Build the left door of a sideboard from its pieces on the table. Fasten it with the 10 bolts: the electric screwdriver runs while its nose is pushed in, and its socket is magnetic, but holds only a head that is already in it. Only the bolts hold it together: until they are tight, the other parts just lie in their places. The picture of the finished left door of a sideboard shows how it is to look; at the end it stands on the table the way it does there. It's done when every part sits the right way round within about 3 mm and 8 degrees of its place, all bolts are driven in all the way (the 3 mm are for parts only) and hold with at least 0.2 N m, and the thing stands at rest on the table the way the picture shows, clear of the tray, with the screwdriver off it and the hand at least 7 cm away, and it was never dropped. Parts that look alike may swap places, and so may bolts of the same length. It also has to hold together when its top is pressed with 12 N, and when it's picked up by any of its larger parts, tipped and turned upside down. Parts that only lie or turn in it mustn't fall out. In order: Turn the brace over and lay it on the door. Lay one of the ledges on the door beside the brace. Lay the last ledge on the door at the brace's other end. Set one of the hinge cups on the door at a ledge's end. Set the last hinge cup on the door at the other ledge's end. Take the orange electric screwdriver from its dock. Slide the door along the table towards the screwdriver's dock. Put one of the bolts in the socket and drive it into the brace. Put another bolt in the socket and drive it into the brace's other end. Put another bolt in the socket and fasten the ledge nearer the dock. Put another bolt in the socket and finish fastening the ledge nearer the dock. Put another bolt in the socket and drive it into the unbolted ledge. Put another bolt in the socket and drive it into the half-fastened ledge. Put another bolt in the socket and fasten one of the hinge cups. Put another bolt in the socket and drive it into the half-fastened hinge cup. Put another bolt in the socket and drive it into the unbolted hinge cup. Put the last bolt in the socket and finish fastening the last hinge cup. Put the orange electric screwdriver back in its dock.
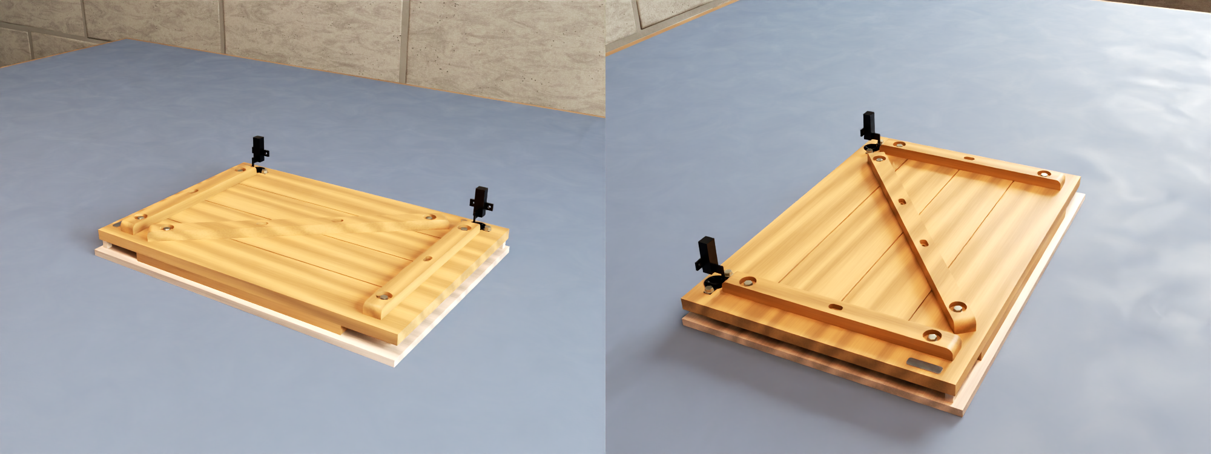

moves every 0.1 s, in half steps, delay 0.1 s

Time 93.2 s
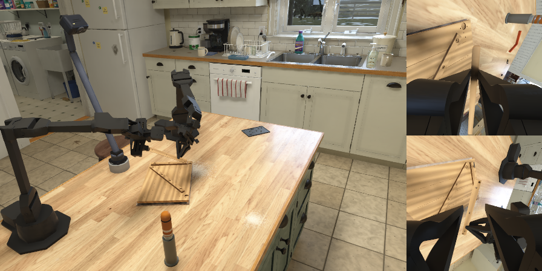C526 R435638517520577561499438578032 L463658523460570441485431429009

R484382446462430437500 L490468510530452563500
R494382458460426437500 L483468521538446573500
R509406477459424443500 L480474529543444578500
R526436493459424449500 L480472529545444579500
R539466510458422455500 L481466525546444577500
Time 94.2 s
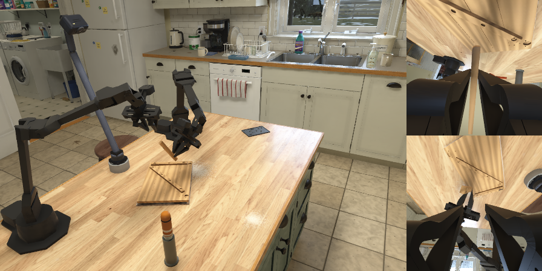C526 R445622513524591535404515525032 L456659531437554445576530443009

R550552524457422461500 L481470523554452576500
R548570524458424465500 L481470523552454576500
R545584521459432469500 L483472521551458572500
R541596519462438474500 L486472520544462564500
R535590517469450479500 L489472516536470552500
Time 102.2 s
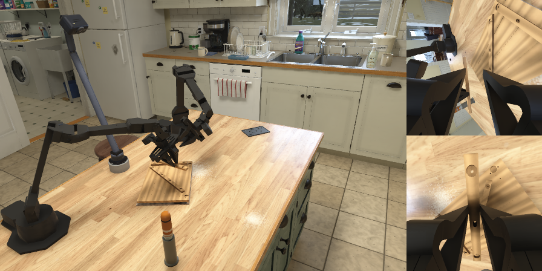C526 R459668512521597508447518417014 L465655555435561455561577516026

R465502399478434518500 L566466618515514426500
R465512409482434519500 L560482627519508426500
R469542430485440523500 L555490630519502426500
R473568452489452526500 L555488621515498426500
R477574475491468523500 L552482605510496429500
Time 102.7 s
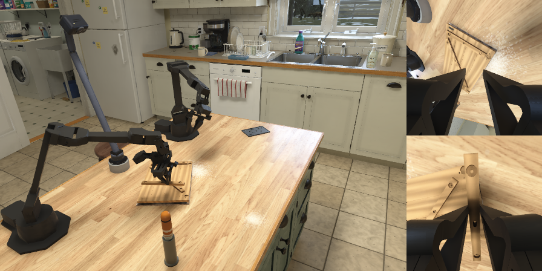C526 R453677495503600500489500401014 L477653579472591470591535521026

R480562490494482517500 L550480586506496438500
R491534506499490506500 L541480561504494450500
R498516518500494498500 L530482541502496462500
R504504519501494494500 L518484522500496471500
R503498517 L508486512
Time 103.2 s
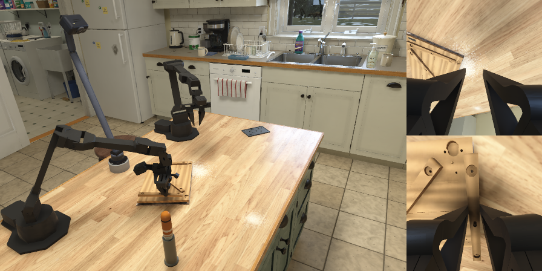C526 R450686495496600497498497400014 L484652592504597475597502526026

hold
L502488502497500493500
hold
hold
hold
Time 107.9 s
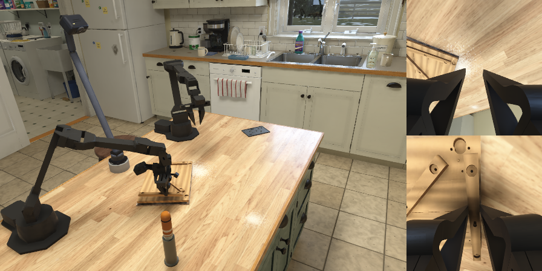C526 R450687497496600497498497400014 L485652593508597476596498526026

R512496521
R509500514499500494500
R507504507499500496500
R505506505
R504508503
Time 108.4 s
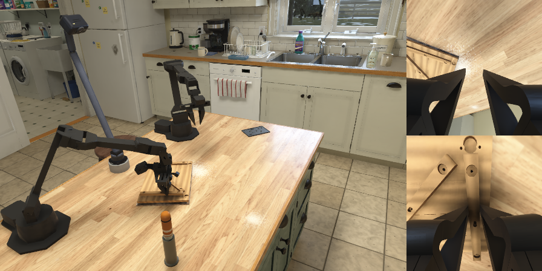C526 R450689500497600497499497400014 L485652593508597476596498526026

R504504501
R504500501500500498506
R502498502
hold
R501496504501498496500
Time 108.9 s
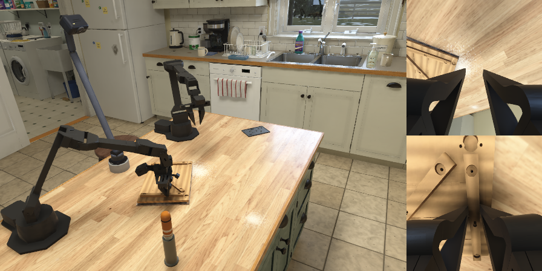C526 R450691500497600497499497400015 L485652593508597476596498526026

hold
R504484503501500494500
R509468498502500490500
R511466496502500488500
R509466494502502488500
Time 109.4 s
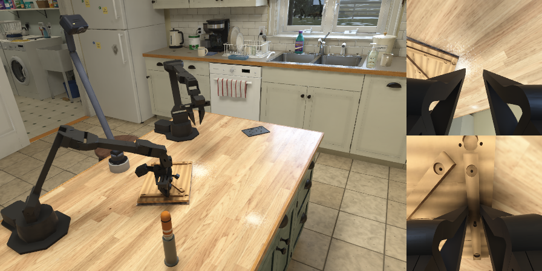C526 R450691500498600497499497400015 L485652593508597476596498526026

R509466498503500486500
R508468502
R509468506502502488500
R508468510502502488500
R505468513
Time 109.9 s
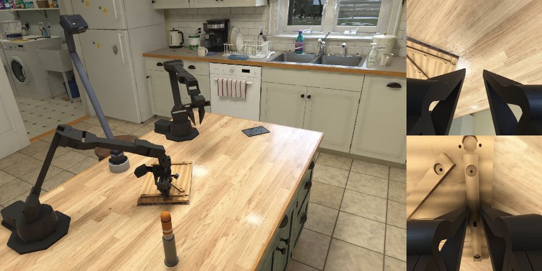C526 R450691500501600497498497400015 L485652593508597476596498526026

R505468515502502488500
R503468517504502491500
R502468521504502491500
R505468515
R506470509504500493500
R507480504503498496500
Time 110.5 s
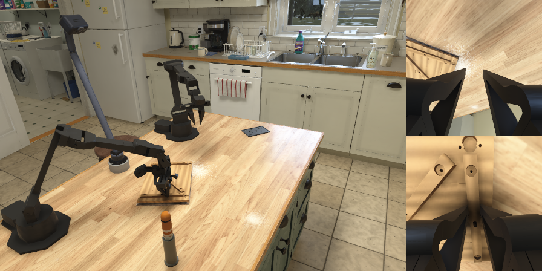C526 R450692501502600497497497400015 L485652593508597476596498526026

R506490499502498500500
R506494499
R506496499500498500500
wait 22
R506494499500500498515
R508490500500500498512
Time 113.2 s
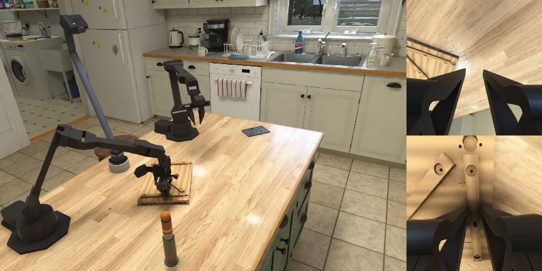C526 R450692500501600497497497400015 L485652593508597476596498526026

R508486500503500496500
R511484498
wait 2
R511480498
R512456500502502492500
R512428500504504491500
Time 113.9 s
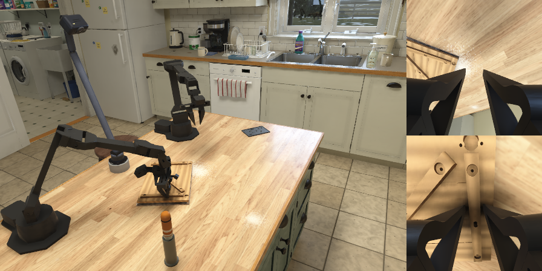C526 R450692501501600498498498400027 L485652593508597476596498526026

R510410500502524488500
R503402495503548486507
R484416476502578490500
R461434459501596494500
R449452441501608494500
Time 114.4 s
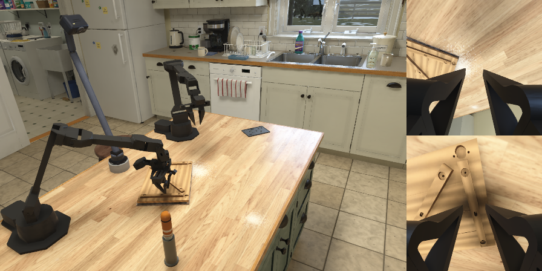C526 R449684500502600497474498403034 L485652593508597476596498526026

R449460430502612490500
R452466427503614486500
R448470422503614486500
R445474417502614488500
R442476413502614490500
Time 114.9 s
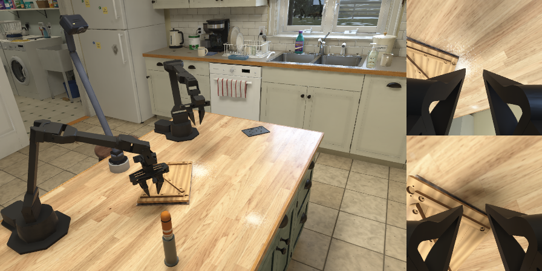C526 R438680487501600496411499454034 L485652593508597476596498526026

R438480412502614490500
R436482412500614492500
R438482414500614492500
R439480416500614492500
R439480416500616492500
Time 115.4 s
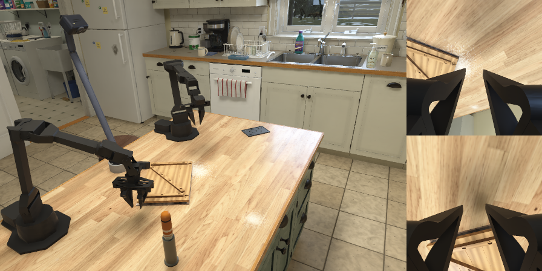C526 R424680467499600495410501544034 L485652593508597476596498526026

R437480418500616492500
R438482414498616491500
R440486414498614491500
R438488412498614491500
R436490413498616491500
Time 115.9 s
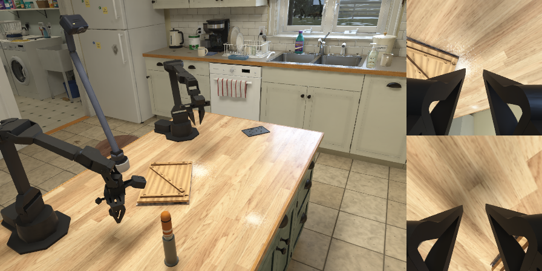C526 R411679450497600495475504597034 L485652593508597476596498526026

R434490413497616493500
R430488414497616495500
R428488414497616495500
R426488413495616495500
R427490416495616495500
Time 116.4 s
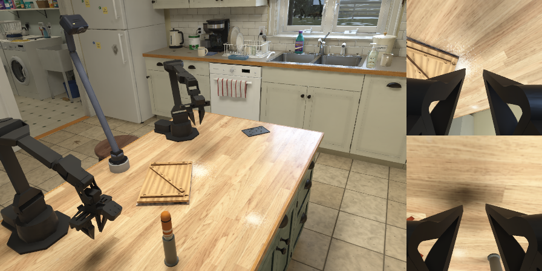C526 R397679432495600497557505582034 L485652593508597476596498526026

R429490416495616495500
R428488420495616495500
R426486422495616497500
R428486420495616497500
R430488414495616497500
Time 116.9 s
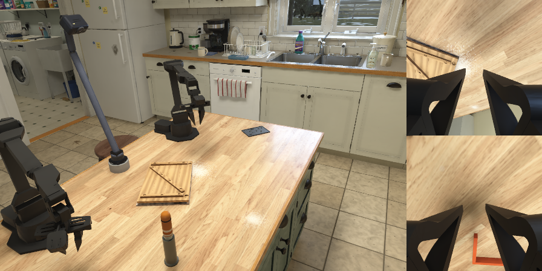C526 R382678416494600499599506510034 L485652593508597476596498526026

R433488409493616496500
R434492405493616496500
R433494407492616498500
R433496409492616498500
R434498415492616498500
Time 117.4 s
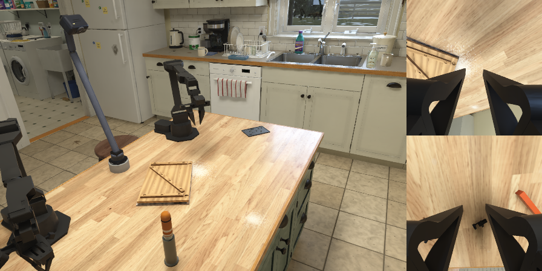C526 R368678399494600500572504431034 L485652593508597476596498526026

R437502420492614498500
R449508430490608498500
R461516443492596498500
R476516456492578498500
R488514469492560498500
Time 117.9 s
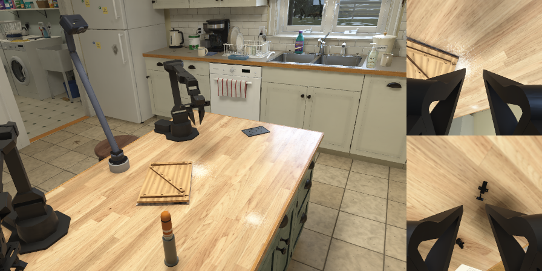C526 R356681387495600502501502400034 L485652593508597476596498526026

R495512483494542499500
R499512496496526501500
hold
R500506502500506500500
hold
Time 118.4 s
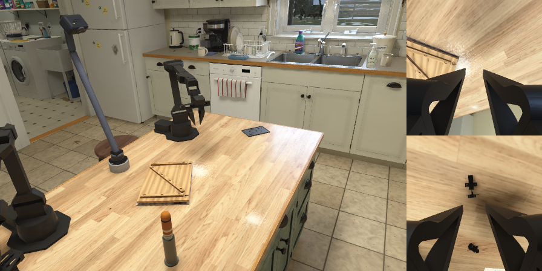C526 R355684385495600501476500403034 L485652593508597476596498526026

hold
hold
R500498498498500500500
hold
hold
hold
hold
hold
hold
hold
hold
R500496498
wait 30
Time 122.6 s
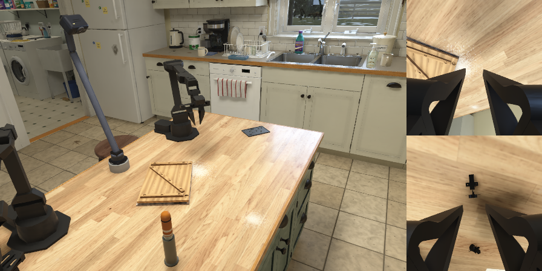C526 R355685385495600502476500403034 L485652593508597476596498526026

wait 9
R500496498
R502502498498498500500
R504508499
R506514499498496500500
R506518499
R506520499498496500500
R504522499
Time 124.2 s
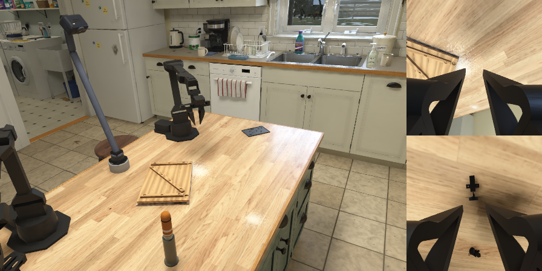C526 R356688385495600501477500403034 L485652593508597476596498526026

R504524499
R502524498
R502518498
R500510498
R500504498
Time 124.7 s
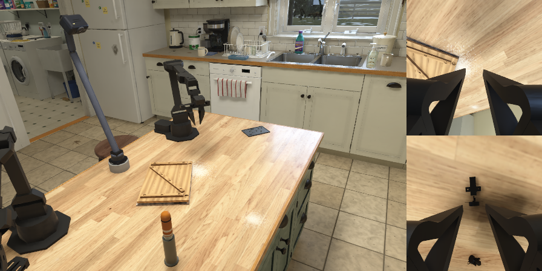C526 R356692385495600501478500403034 L485652593508597476596498526026

hold
hold
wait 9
R501502496496498501500
R499506496495498503500
R500508498
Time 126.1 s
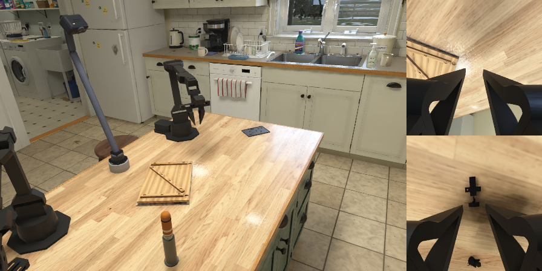C526 R356693385494600500478499402034 L485652593508597476596498526026

R500508498
hold
R502502498
hold
R502498498498500500466
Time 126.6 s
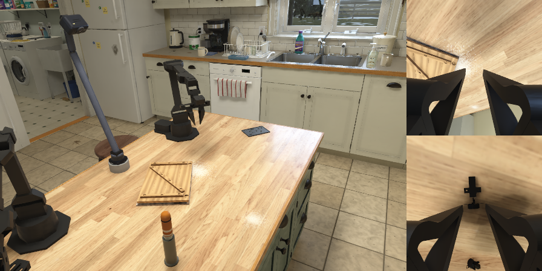C526 R356695385494600500478498402034 L485652593508597476596498526026

hold
R500498498
hold
hold
hold
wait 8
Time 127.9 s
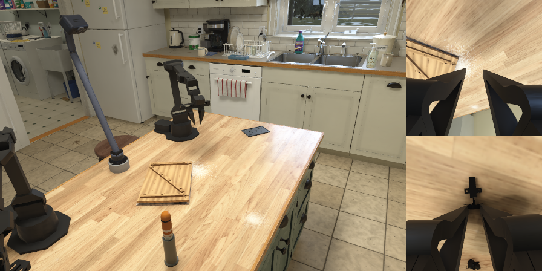C526 R356695385494600499478498402016 L485652593508597476596498526026

hold
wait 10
L500488498494500499503
R503482496496500499500 L499488494496506497500
R506456493494500499500 L500488490500514492497
R517438506497490495500 L497488483502526488500
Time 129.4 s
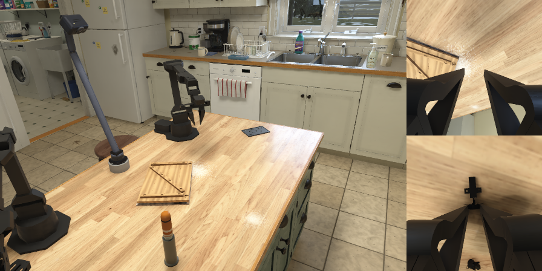C526 R356694386493600500478499402016 L485652593509597476597497524028

R534428523498474489500 L493488476503534484500
R555436550501460484500 L488488469506542481500
R571450572502456482500 L485486462506546479500
R581464592504456482500 L479484453507554477500
R586472599506456483500 L474482446510560473500
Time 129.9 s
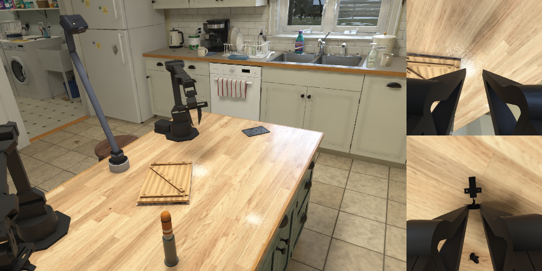C526 R365685396501600502503502400016 L482651588514597479599484494025

R588472601506456483500 L471482441512564472500
R587472603506456483500 L468484438512566472500
R587470605506456483500 L468484436514566472500
R588470608506456481500 L470484437514564472500
R588474610508456481500 L470482437514564472500
